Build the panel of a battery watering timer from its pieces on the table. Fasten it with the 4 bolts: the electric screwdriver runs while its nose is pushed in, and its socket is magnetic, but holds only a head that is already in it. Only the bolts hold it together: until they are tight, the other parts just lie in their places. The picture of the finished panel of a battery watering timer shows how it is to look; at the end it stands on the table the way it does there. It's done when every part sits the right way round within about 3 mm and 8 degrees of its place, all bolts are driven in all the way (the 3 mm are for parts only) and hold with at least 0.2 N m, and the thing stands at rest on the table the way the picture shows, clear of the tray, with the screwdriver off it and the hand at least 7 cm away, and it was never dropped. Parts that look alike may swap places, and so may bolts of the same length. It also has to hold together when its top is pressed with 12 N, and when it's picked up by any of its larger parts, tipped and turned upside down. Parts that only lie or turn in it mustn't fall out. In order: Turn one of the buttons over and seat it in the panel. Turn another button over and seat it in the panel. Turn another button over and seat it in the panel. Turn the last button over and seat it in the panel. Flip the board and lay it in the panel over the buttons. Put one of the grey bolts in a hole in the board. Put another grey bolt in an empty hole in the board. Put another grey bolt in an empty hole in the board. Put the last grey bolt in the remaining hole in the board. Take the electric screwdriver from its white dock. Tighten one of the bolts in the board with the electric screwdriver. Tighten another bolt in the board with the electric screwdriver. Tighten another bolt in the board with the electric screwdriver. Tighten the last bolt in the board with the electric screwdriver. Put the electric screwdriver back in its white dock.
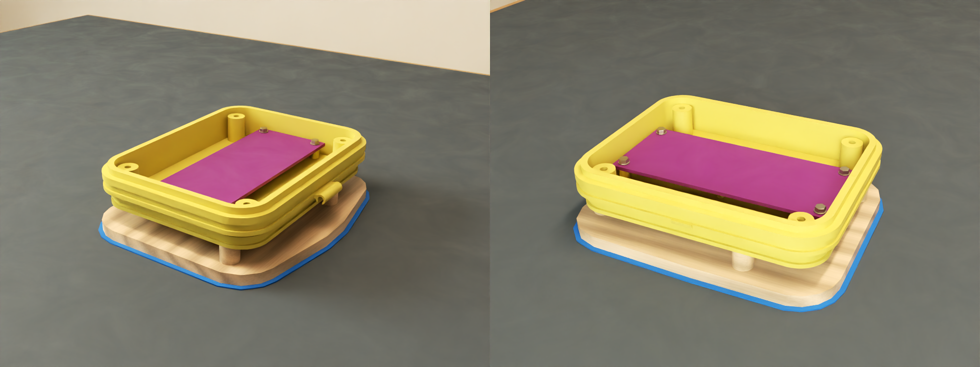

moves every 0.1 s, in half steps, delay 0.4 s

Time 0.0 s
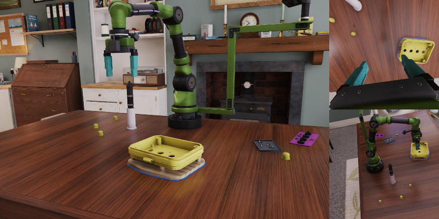C512 R460519491500600500592500462094e509459552

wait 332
R497504504502500500460
R494512509506498499460
R486526518513498497460
R474542529522496494460
R466554538528494493465
R461560543532494492500
R460562547534494493500
R460564547534494493500
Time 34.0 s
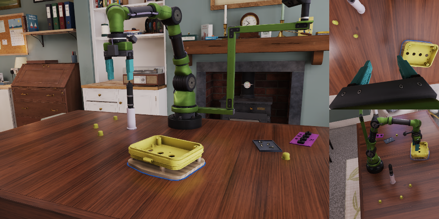C512 R457525495502599510593501464057e506460548

R460566547535494491500
R458568545535494491500
R458566545535494491500
R460564545533496490500
R460564547533496490500
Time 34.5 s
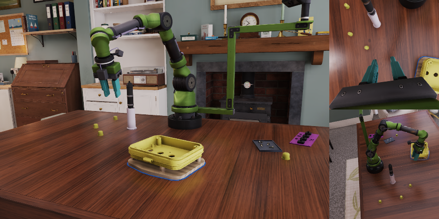C512 R446543508509591541595504470037e494469536

R460564547533494488500
R460564545533494488500
R461564543533496490500
R465558540528496491500
R475548534522496492500
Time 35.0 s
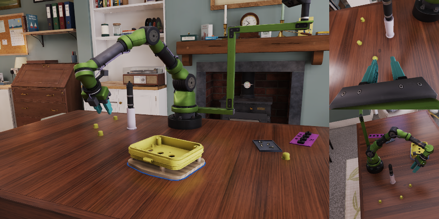C512 R434561521515571569597503476037e481485524

R483536525515498495500
R491526516
R496516509502500500500
R499510504
hold
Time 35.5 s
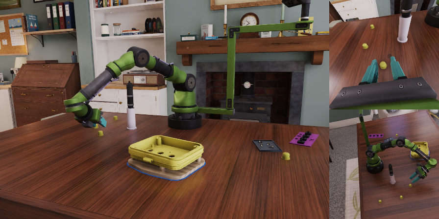C512 R426575531518551584598500480037e472504517

R500502500
hold
hold
hold
hold
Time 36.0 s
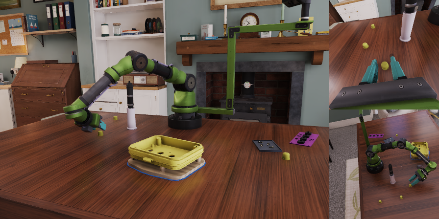C512 R426578532517550585598500480037e471506517

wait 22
R502506502
R501514506
R500518510
R500520510
R500516508
R499512506
R499508504
hold
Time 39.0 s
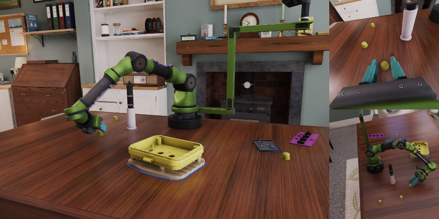C512 R426581534517550585598500480037e470507518

hold
R500500500502500498495
hold
R500500500500500500500
R500500500
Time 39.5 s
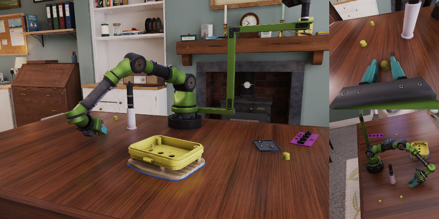C512 R426584535517550585598500480037e469508518

R500500500500500500495
hold
R500500500500500500495
hold
R500500500500500500495
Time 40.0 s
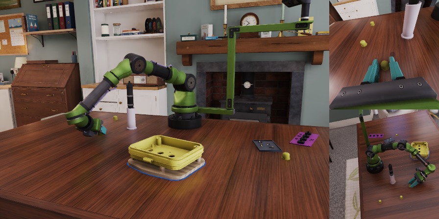C512 R426584535518550585598500480027e469509517

hold
hold
hold
hold
hold
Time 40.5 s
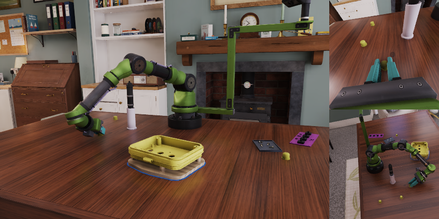C512 R426584535518550585598500480021e469509517

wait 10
R500494500
R500484500498500500500
R500478492491498496500
R500480482479496492500
R499486475471496490500
R497492473469496490500
R497498473467494489500
R499502473466492489500
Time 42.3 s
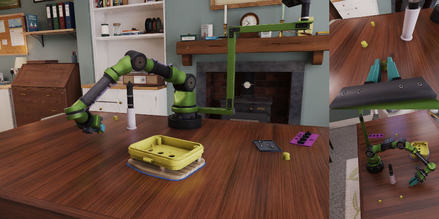C512 R426580533518556581598495481021e470503519

R501502476467492489500
R499500473467492489500
R497500473465492491500
R497500473465492491500
R497500473467492491500
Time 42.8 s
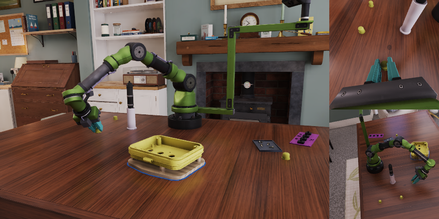C512 R425579526520576562598481491021e469495527

R497500473467490493500
R497500473467490493500
R497500473467490493500
R499500473466490495500
R499500473466490497500
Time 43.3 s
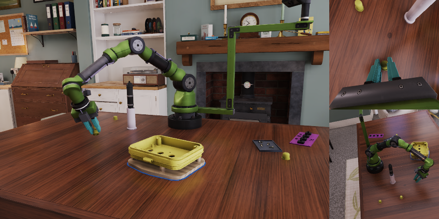C512 R425579518523590536596472508021e468490536

R497500473466490497500
R497502473466490497500e488496540
R499504473466488497500
R501504474465488499500
R499504473465490499500e495498524
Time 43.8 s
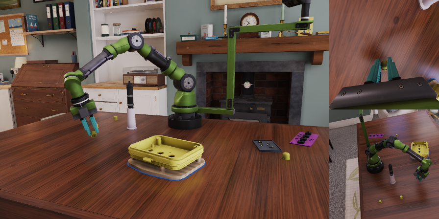C512 R424579510525596508593473526021e466486544

R499504473465490501500e497498516
R499506473467490501500e495502515
R499508475467490501500e492506517
R497512477469492504500e489508516
R499516477471492504500e489512514
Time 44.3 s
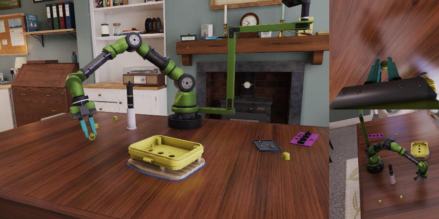C512 R424580503527594479589484543021e463486553

R499516484479494502500
R501516494e495508495
R502514500
R500508500500500500517
R500504500e502500492
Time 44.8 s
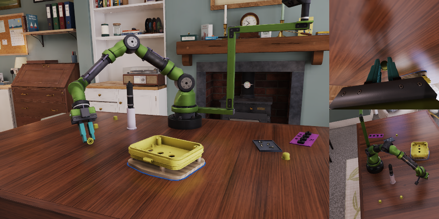C512 R423584497527586457585500553021e460489556

hold
hold
hold
hold
hold
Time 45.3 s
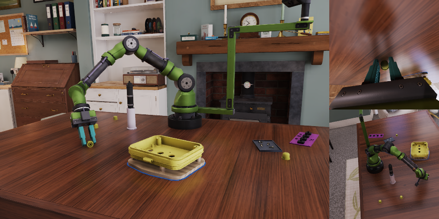C512 R424586496527586456585500553038e460489554

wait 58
R500500500502500500500
R500500500507500506500
R500498500514500509500
R502498500524500513500
R500498500529500518500
R500498498529500520500
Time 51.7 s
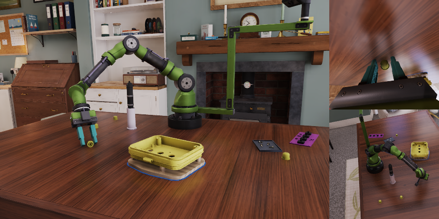C512 R424586497526587458585500553038e461488553

R500496498529500518500
R500498498531500519500
R500498498531500520500
R502498498531500519500
R502498498531500519500
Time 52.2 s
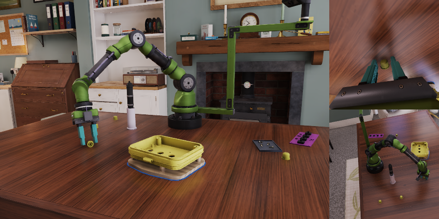C512 R424585496511598482585500553038e470483542

R500500498531500519500
R500500500531500519500
R500498500531498519500
R500498498531498519500
R500500498529500520500
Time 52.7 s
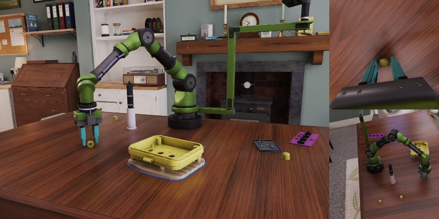C512 R424585496493599511585500553038e480483528

R500500500529500520500
R500498500531500519500
R502498498531500519500
R500500498531500519500
R500500498531500519500
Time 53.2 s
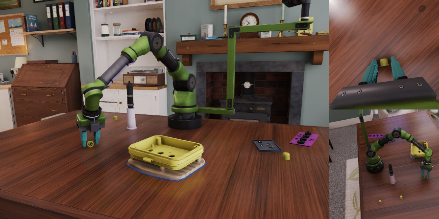C512 R424584496475589538585501553038e488489514

R500500498531500519500
R500500498529500518500
R500500498527498518500
R500500498525498515500
R500502498518500512500
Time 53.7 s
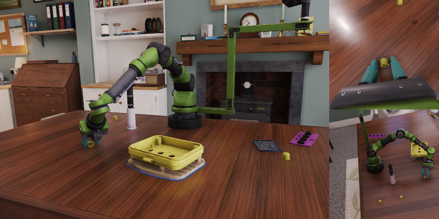C512 R424584495461568562585500553038e495502503

R502502500511500508500
R500500502507500504500
R500500500504500501500
R500500500
hold
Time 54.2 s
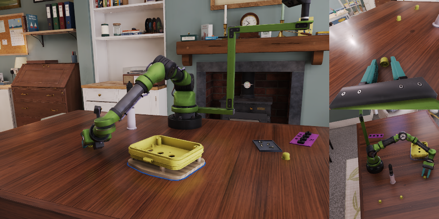C512 R425584495453549574584500554038e499513497

R500500500500500500495
hold
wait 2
R500500500500500500495
hold
R500500500500500500495
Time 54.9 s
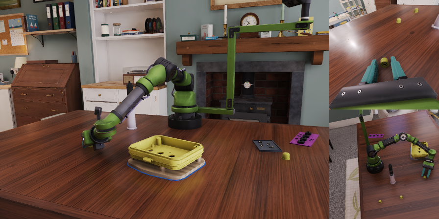C512 R425584495453547574584500554033e499514497

hold
R500500500500500500495
hold
hold
hold
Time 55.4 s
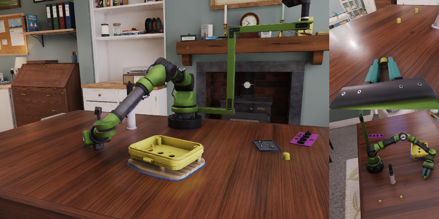C512 R425584495453547574584500554025e499514497

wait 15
R500492500
R502480498
R514468493497498493500
R528460481495498485500
R545458470490496478500
R559458463488494471500
R568458459486492467500
R570462457486490467500
R570468457484490468500
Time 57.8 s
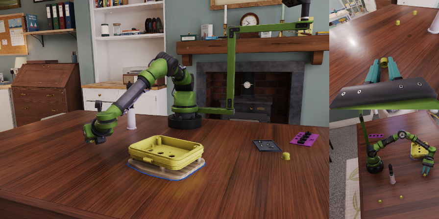C512 R429576492456553572583495555025e502505499

R570474459484490468500
R568480459484490468500
R568488457482488470500
R568492457482488470500
R568494457481488472500
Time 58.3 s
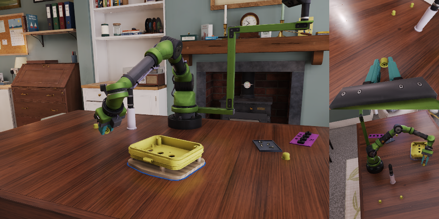C512 R448566480469574559574479564025e506491505

R570496457481486472500
R570500459479486471500
R570502459479486473500
R570506457479486473500
R568508457479486473500
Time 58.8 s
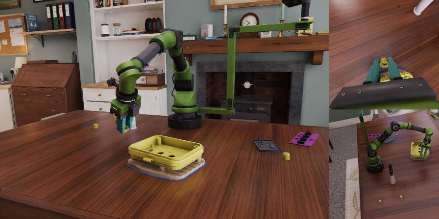C512 R467563468486589543558472577025e507485510

R566508458477484475500
R566512458474484476500
R568516457474484476500e502496502
R568518457476484477500
R570520459476486479500
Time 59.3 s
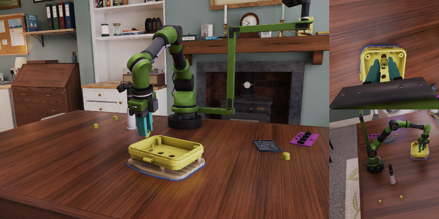C512 R486564457506597523539476589025e507482513

R561522463475488481500
R549526469478490485500
R533526478486492489500
R518522489493496494500
R507514495496498497500
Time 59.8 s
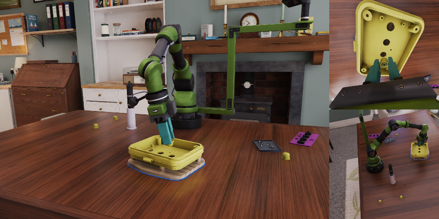C512 R506569445525597502521492597025e506482513

R503508496
R498504498
R500502500
hold
hold
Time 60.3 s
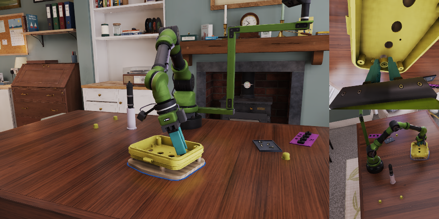C512 R512575441532595495516500599025e505484511

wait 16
R500504500
R500512500
R500514500
R500512500
R500510500
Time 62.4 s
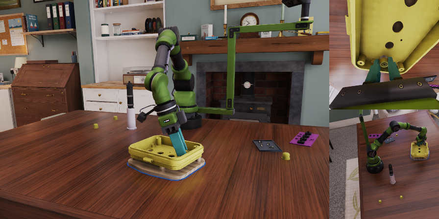C512 R512575441532595495516500599025e505484511

R500508500500500500514
R500504500500500500507
hold
hold
hold
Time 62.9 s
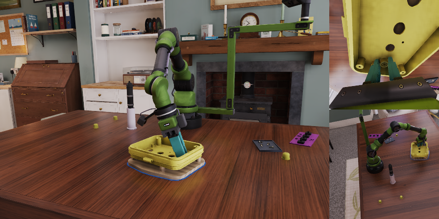C512 R512578441532595495516500599025e504485510

hold
hold
hold
hold
hold
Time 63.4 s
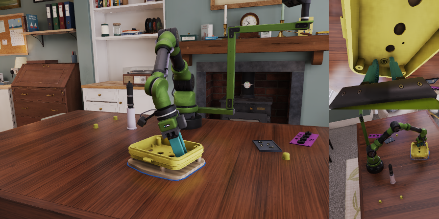C512 R512579441532595495516500599032e504485510

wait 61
R500494502
R502482502
R510468502495498503500
R524456505490492508500
R539456508485488515504
R555468509482484519500
R563482511479480522500
R565488513479480524500
R565492513481480525500
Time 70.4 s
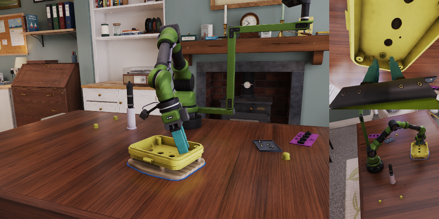C512 R515571442528596491512506599032e509478516

R563494511481482525500
R561494510483482525500
R559494512484482527500
R561496512484480527500
R565496511484480527500
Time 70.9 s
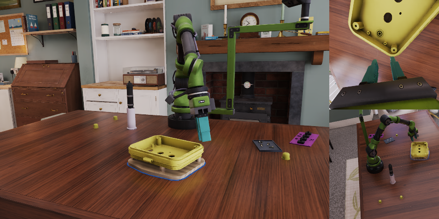C512 R533567445509596475490526596036e523469525

R567500514484482527500
R566502516486484530500
R564502515488484530500e560510516
R565500513488484530500e547512508
R567502512487484532500e543518499
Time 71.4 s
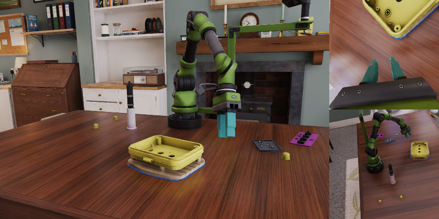C512 R550565448491591460465535587036e539467532

R567506510489484533500
R567506512489484533500
R567506512489484533500
R565506511491486533500
R563508511491488533500
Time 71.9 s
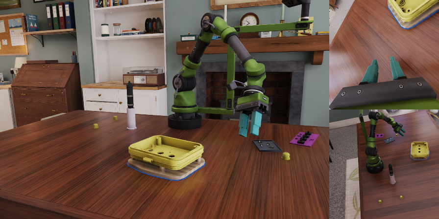C512 R569566452472580447442531576036e554472533

R563512511491488533500e534556462
R564518509493488535500e537568459
R556526507494490531500e536572462
R540534504495494524500e531568470
R524534501497496514500e521554478
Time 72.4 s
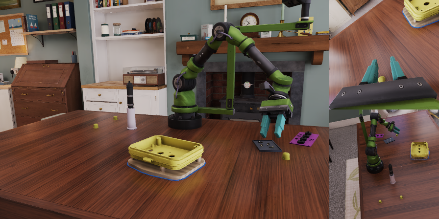C512 R587568455457563435425516565036e563484525

R512528500499498506500
R504518499500498502500e502518488
R500510498
R498504498500500500500
hold
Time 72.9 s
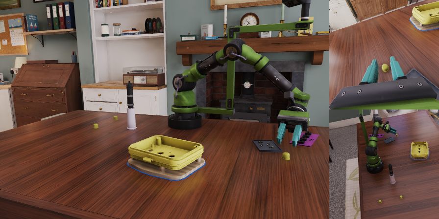C512 R599576457449550430419501559036e571499518

hold
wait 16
R500502500e495504493
R496510497
R495516495e495514487
R495518493
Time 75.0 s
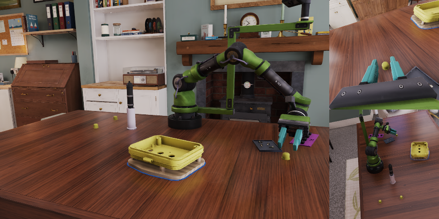C512 R599578456449550430419500559036e571501517

R495518493e495518487
R497516495
R498510498e494512489
R498506498
R498504498
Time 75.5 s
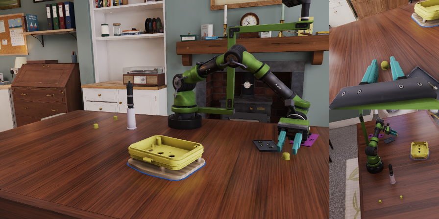C512 R598582455449550430419500559036e569504513

hold
hold
R500500500500500500495
Re495504495
hold
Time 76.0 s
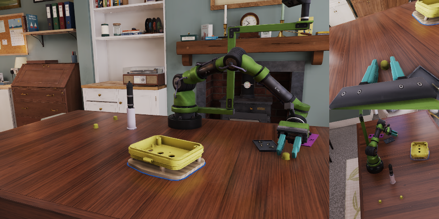C512 R597584455449550430419500559036e568506512

R498500500500500500495
hold
R500500500500500500495
hold
R500500500500500500495
hold
